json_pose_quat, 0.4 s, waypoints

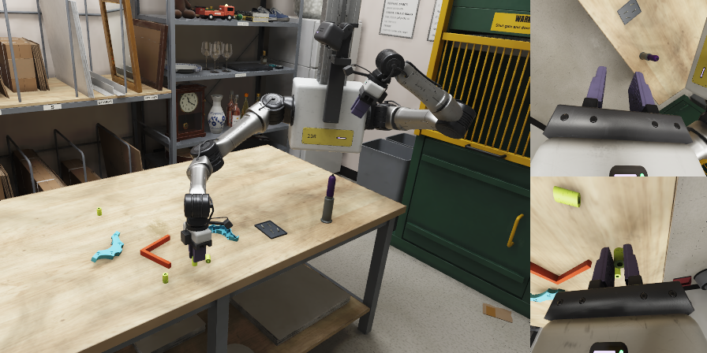R 633 -457 77, 3 1 -100, 82 57 3, 17. L 423 24 520, -8 -42 -91, -99 16 1, 36. Base. Camera 1751 -303 834, -92 3 -39, 1 100 7
{"right": {"position": [0.633, -0.457, 0.077], "rotation": [0.009, 0.461, 0.887, 0.010], "gripper": 0.017}, "left": {"position": [0.423, 0.024, 0.520], "rotation": [0.168, 0.634, -0.743, 0.136], "gripper": 0.036}, "base": [0.000, 0.000, 0.000]}

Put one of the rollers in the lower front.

{"right": {"position": [0.495, -0.441, 0.091], "rotation": [0.066, 0.641, 0.762, 0.065], "gripper": 0.000}, "left": {"position": [0.422, 0.025, 0.519], "rotation": [0.168, 0.635, -0.742, 0.136]}}
